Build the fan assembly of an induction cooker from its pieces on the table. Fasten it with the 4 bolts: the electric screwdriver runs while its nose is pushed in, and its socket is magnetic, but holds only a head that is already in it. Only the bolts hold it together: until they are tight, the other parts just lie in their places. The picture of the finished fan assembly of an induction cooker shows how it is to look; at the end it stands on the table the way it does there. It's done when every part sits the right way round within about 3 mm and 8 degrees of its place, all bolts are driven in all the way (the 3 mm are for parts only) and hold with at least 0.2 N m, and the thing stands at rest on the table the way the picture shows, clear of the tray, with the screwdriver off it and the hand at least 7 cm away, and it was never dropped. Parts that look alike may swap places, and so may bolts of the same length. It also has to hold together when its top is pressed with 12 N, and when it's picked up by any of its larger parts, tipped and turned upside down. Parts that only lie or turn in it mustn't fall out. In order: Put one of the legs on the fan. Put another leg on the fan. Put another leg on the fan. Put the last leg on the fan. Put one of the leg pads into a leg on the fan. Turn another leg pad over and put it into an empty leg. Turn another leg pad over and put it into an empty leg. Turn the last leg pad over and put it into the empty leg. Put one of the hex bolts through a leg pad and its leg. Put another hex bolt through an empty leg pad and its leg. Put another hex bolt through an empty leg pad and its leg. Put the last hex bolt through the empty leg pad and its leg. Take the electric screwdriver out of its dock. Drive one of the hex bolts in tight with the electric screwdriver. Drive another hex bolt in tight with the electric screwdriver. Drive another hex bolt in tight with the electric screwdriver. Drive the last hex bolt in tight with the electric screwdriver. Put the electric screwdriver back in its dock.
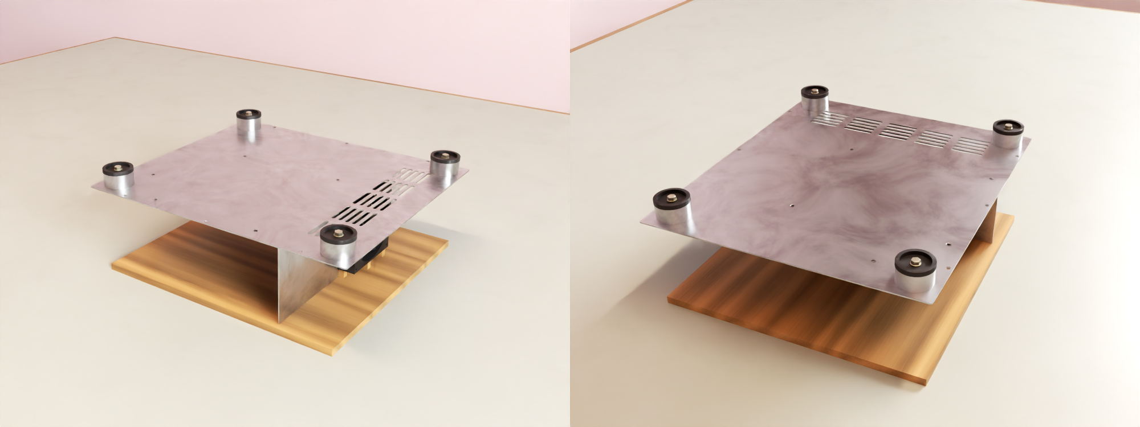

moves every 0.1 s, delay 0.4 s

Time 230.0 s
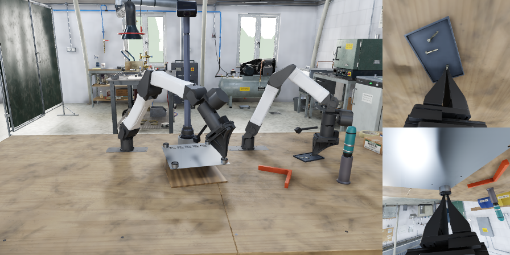C516 R531601505550576459564499577006 L646624574503600502512498599001

R500501501 L498501500
R503495503501500500500 L499490497499500500500
R509487503500501497505 L497481493498499500500
R519482507500502492500 L489479484495499501500
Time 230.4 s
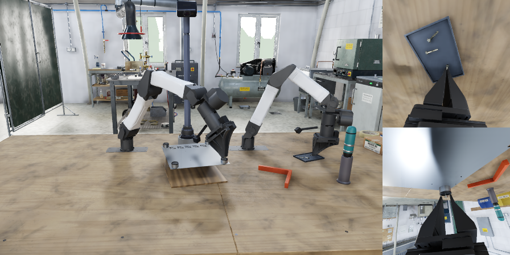C516 R531601505550576459564499577018 L646624574503600502512498599001

R529484514500502487500 L479483473493498503500
R538489521501503483500 L468489462490498506500
R541492526502503480500 L459494458490498509500
R540493530503502479500 L453495460490497512500
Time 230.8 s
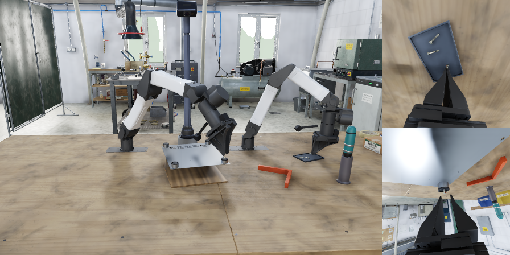C516 R534598506553575459565496576023 L643621572500600501512500599001

R537492532503502479500 L451494463491497513500
R535491534504501479500 L448493466492497514500
R530490534505500481500 L447492468493497515500
R525491533505500483500 L445489471494496517500
